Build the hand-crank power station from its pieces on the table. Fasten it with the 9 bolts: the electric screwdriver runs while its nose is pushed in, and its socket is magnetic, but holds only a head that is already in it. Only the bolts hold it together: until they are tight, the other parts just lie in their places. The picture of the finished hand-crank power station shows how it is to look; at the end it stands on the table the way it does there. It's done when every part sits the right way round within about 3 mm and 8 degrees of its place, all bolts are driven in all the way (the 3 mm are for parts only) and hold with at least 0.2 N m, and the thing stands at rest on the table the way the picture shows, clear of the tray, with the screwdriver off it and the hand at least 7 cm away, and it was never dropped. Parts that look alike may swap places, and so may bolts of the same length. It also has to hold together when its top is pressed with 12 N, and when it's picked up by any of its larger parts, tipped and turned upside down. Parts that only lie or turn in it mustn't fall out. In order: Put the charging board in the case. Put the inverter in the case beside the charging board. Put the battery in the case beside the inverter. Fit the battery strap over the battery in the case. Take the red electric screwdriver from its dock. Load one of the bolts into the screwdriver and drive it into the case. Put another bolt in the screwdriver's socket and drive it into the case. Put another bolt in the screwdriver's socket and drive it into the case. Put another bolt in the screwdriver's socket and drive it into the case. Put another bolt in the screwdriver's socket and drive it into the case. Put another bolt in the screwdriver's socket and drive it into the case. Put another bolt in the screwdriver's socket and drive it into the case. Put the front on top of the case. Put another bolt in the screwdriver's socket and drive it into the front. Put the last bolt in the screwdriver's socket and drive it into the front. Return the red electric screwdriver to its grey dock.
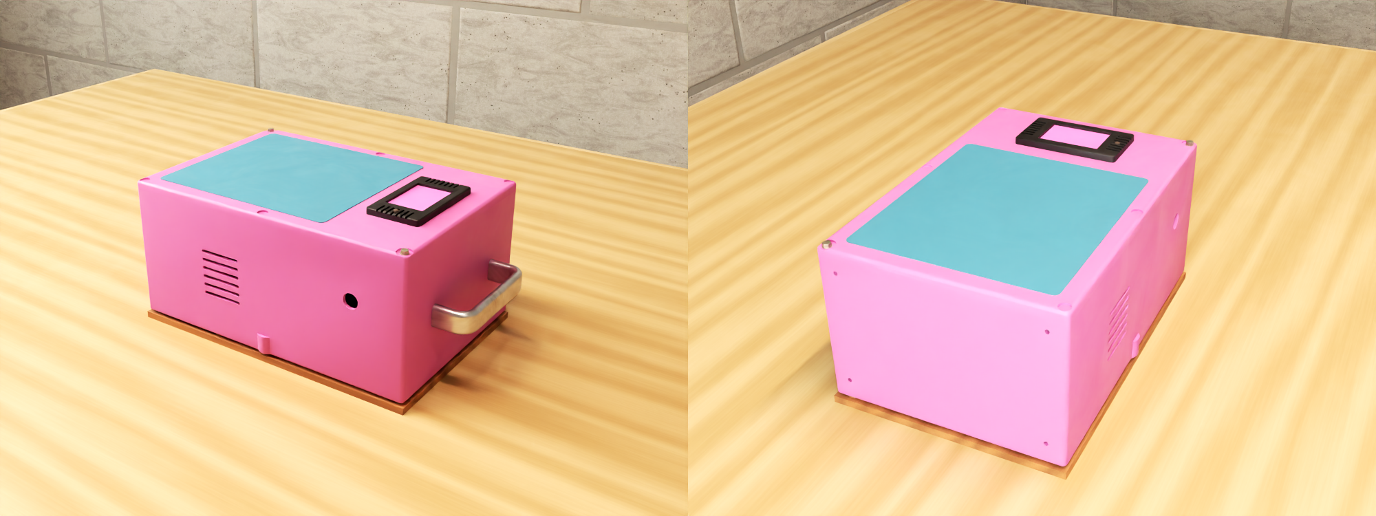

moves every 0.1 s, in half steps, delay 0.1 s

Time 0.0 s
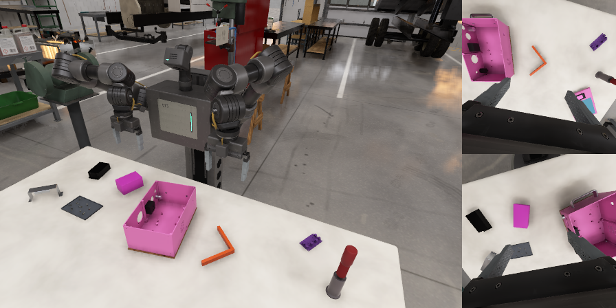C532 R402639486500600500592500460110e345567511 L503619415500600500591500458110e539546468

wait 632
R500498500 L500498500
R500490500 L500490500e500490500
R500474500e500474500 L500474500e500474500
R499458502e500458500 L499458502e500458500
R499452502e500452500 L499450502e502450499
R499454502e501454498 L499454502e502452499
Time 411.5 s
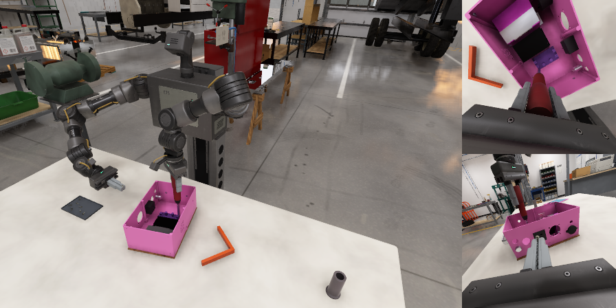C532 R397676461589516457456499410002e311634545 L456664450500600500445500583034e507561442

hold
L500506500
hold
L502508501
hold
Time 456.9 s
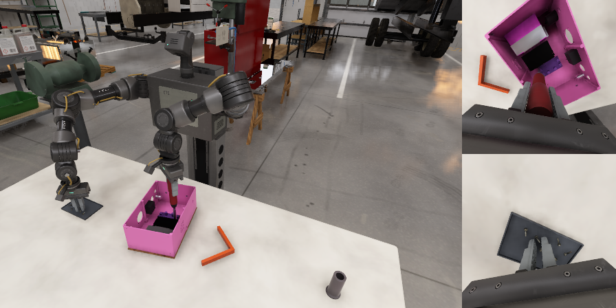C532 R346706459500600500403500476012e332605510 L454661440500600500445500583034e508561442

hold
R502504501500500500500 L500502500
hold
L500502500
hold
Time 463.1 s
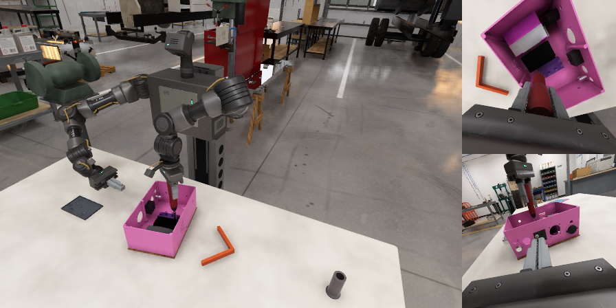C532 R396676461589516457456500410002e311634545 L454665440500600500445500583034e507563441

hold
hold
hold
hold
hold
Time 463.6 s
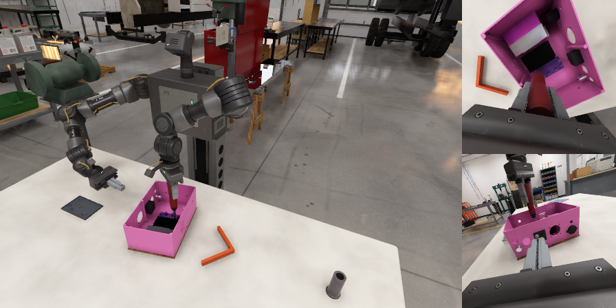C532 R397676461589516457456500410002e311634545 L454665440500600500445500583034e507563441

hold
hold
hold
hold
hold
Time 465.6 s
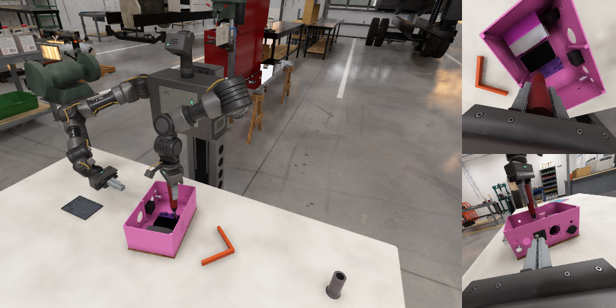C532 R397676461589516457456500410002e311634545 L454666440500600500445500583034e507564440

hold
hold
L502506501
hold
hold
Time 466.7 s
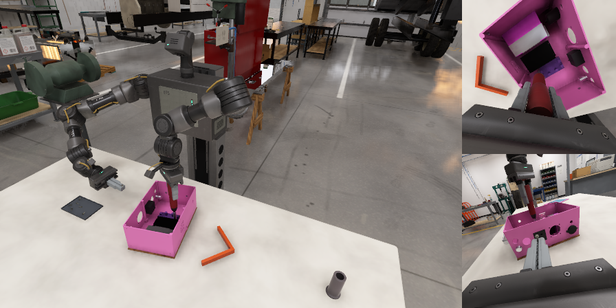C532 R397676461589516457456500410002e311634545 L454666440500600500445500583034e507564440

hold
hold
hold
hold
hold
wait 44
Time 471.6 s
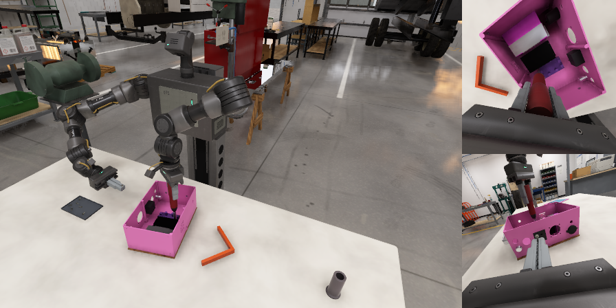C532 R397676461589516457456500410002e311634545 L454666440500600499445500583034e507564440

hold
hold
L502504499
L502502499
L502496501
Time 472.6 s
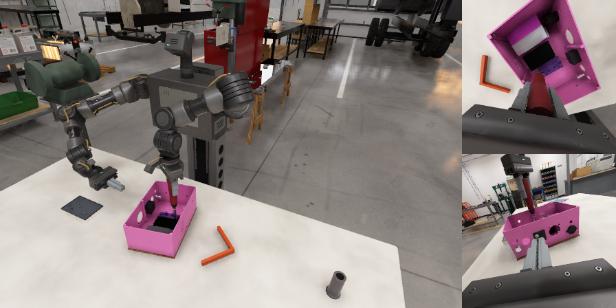C532 R397676461589516457456500410002e311634545 L454659440500600500445500583034e509561442

L498418499
L497412497
L492410498500494500500e508450538
L489416503500484500500
L470432512500464500500
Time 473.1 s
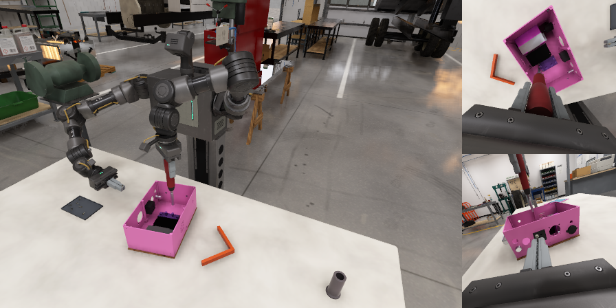C532 R397676461589516457456500410002e311635545 L453637440500600500442500581034e512548450

L448454521500442500500
L426474527500420500500e433490510
L412488534500406500500
L404492540500398500500
L403492542499394502500
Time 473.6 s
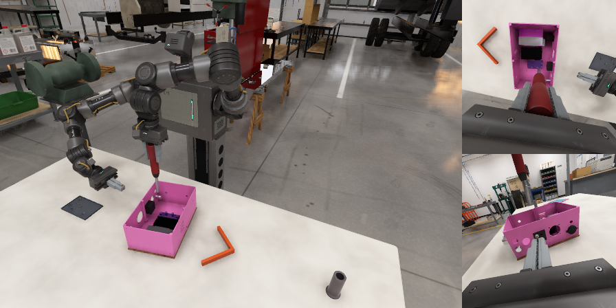C532 R397676461589516457456500410002e311634545 L436628446501600500405501530034e499544454

L404492540499394502500e410502527
L402492537501392502500e407500536
L405494536499394502500e408506539
L405496536500394500500e410510541
L417498531500404500500e420510542
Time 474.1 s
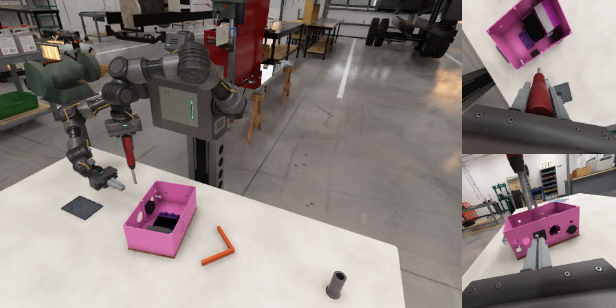C532 R397676461589516457456500410002e311635545 L411627457500600500421500439034e475546461

L428498526499418502500e434508542
L449504519499440502500
L467506514499460502500
L483510508500478500500
L493512502
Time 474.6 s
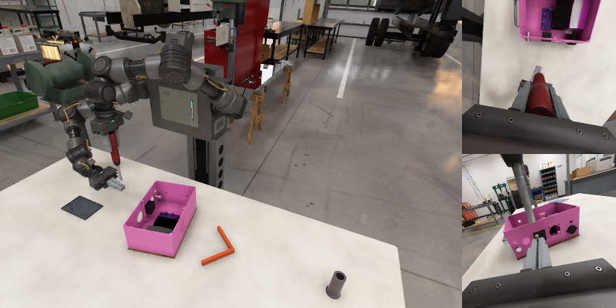C532 R396676461589516457456500410002e311635545 L396628462500600500467500406034e459549469

L498510499
hold
L502500501
hold
hold
hold
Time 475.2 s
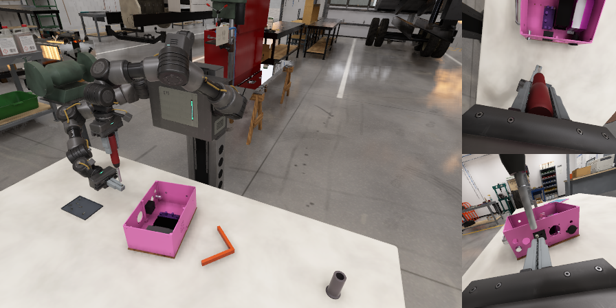C532 R396676461589516457456500410002e311635545 L395630462500600500469500405034e458551469

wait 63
R499496502
R497492503 L500498500
R495486503
R495484503
R497486503
R499488502
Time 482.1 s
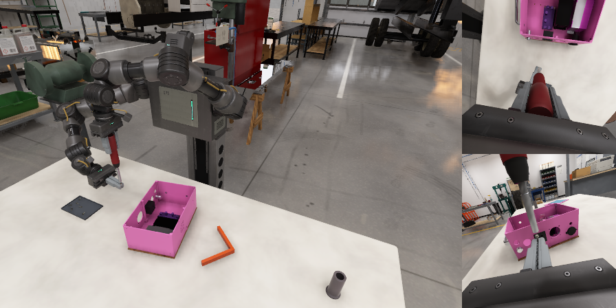C532 R395674462589516457456500410002e310633546 L395630462500600500469500405034e457551469

hold
R500496500
R499496502
hold
R502496501
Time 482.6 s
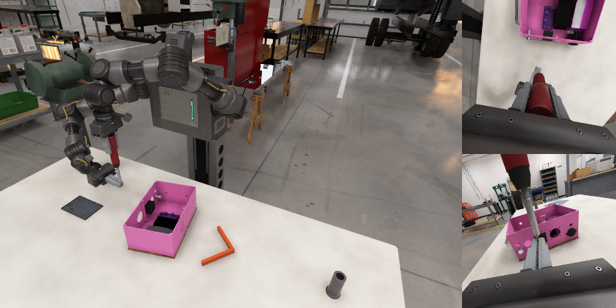C532 R395672462589516457456500410002e310632547 L395630462500600500469500405034e457551469

hold
R502496501
R499498502
R498498501
R496498499
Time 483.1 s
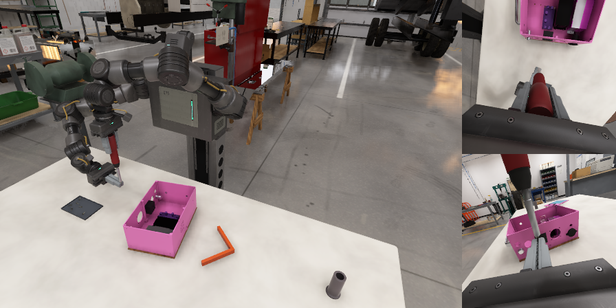C532 R395672462589516457456500410002e310632547 L395630462500600500469500405034e457551469

R499498496
R503496497
R506498502
R505498504
R502500507
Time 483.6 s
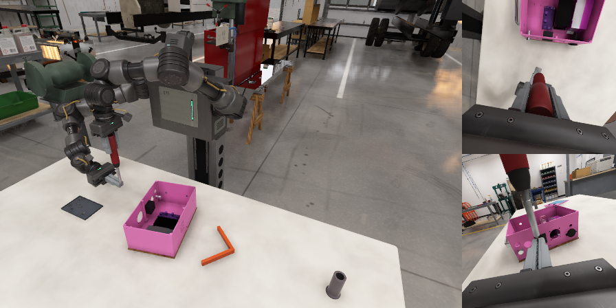C532 R396671461589516457456500410002e310632546 L395630462501600500469500405034e457551469

R498500506 L500498500499502502500
R496498501 L501498498499510502500
R497498497 L501498498498518501500
R501498496 L502498501498530499500
L501498502498540499500
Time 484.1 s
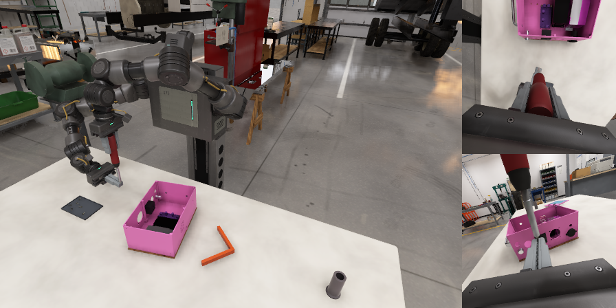C532 R395671462589516457456500410002e309632547 L395630462500600501460500408034e458551469

R502498501 L501498502498550499500e500484515
R502496501 L499498502500556500500
L501498502500558500500
L501498502500558500500
R502498501 L501498502500556500500
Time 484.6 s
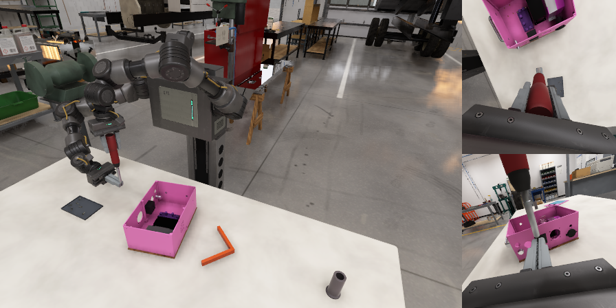C532 R395671462589516457456500410002e310632546 L396630462500600500422500437034e458548472

L501498502500556500500
L501498502500558500500
L500498500500558500500e502486515
L500498500502556501500
L499498502500556500500
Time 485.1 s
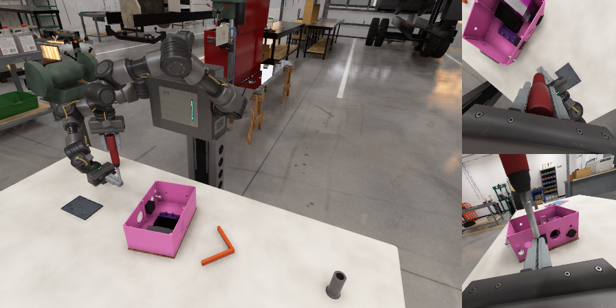C532 R396671462589516457456500410002e310632546 L396630462500600500401500484034e459545474

L501498502500558500500
L502498501500556500500
L502498501500556500500
L502498501500558500500
L502498501501558498500
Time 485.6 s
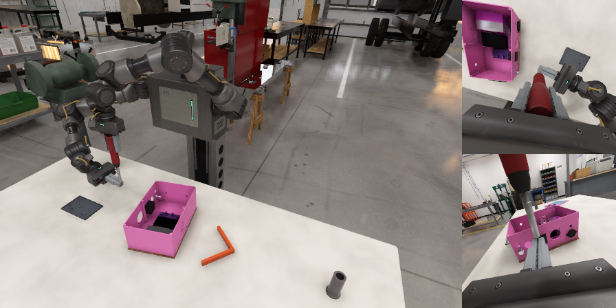C532 R396671462589516457456500410001e310632546 L396630462500600500406500535034e459542477

L502498501501558498500
L502498501500556500500e501500498
L502498501500554500500
R499500502 L501498498501552498500e499502498
R499498502 L501498498501542498500
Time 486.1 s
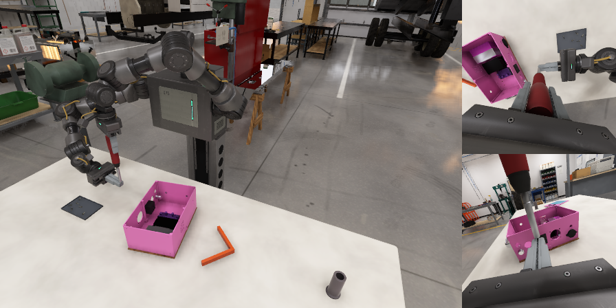C532 R396671462589516457456500410001e310632546 L396630462500600500436500577034e459541479

L501498498500518500500e500506492
L502498499498498499500
hold
hold
hold
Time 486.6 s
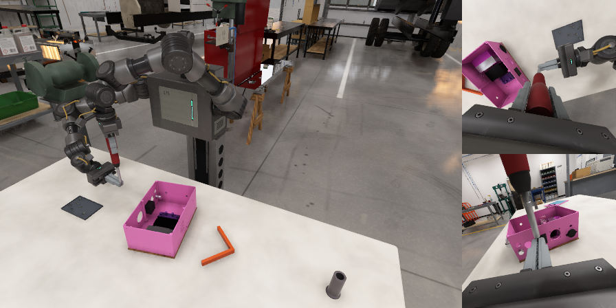C532 R395671462589516457456500410002e310632547 L396630461500600501445499583034e459542477

hold
R499498502
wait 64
R499498502500500500514
R499498502500500500510
hold
R500500500
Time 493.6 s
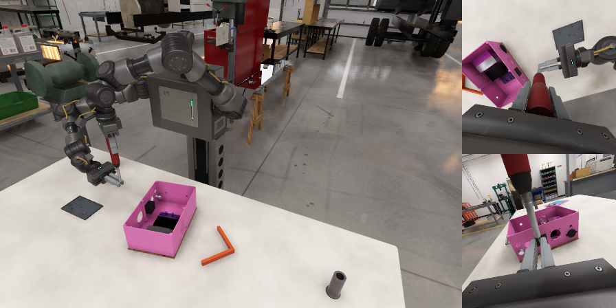C532 R395671462589516457456500410012e309631547 L396630461501600500444500583034e459542477

hold
R499500502
R495500503 L502496499
R490502506 L512496495
R486504506 L528496489
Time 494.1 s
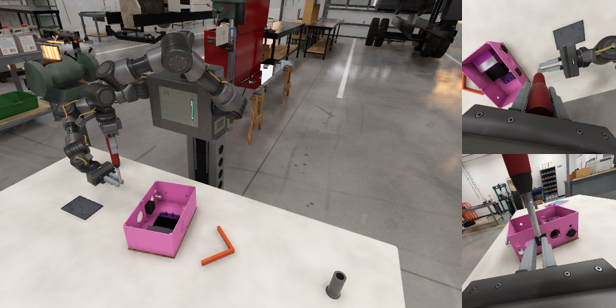C532 R395671462589516457456500410012e309631547 L396630461501600500445501583034e459542478

R479508509505500504500 L552498479
R475510508514502508503 L575500471
R468516502527506514500 L590500459
R462526496542510520496 L598500453
R453536489558516529500 L600500453
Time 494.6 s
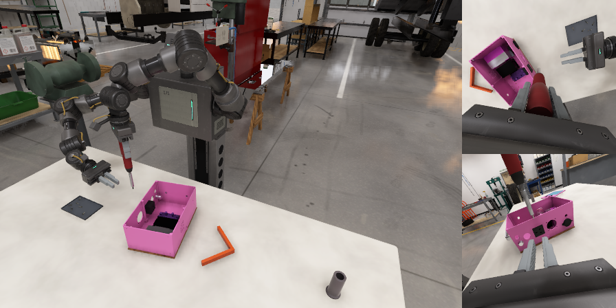C532 R388674463586528457453509412015e307628549 L413630453500600500444501583034e471538471

R446544485568524533500 L595504458e585500457
R442542484566530537500 L578516466
R442542486564532539500 L559534475e550528456
R440538485560536539500e533434428 L535556485
R440536485557540541500 L519570493
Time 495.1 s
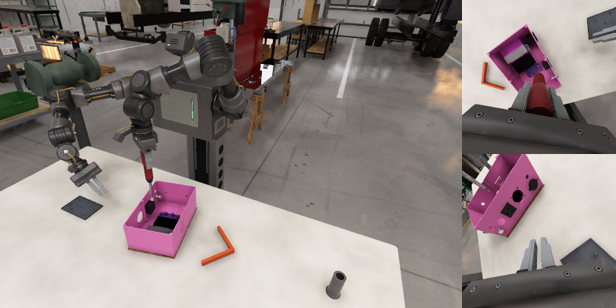C532 R373685460561573469428536441009e309612539 L433636444500600500444500583034e490540460

R438536485554546546500 L507574496500500500500
R437540487551550549500 L502570499
R443536488542548549500 L502554499e495548465
R451532488533544545500 L502538501
R463530492525536536500 L501522502e502528480
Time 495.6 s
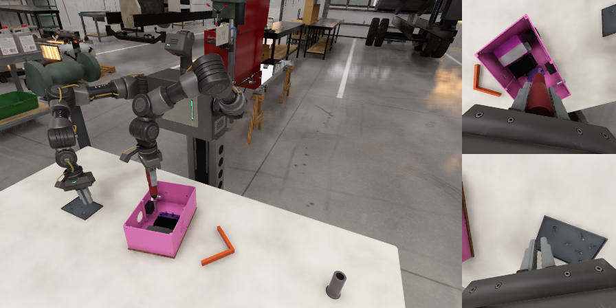C532 R357694457517598490402516491009e324601518 L435653443500600500444500583034e490552450

R474528497517524528500 L499508504
R484526500510514517500 L497500503
R492520500
R498514501501502502500 L499498504
R500508500 L499498502
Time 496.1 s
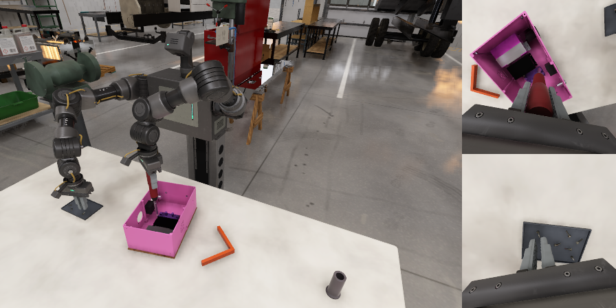C532 R352700456500600500400500508009e335603507 L435656443500600500444500583034e489555448

hold
hold
hold
hold
hold
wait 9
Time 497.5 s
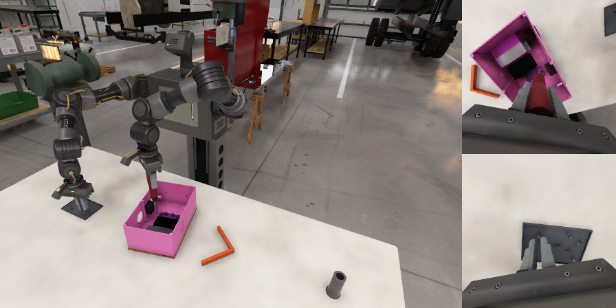C532 R352701455499600500400499508009e336603507 L434656443500600500444500583034e489555448

hold
hold
hold
hold
hold
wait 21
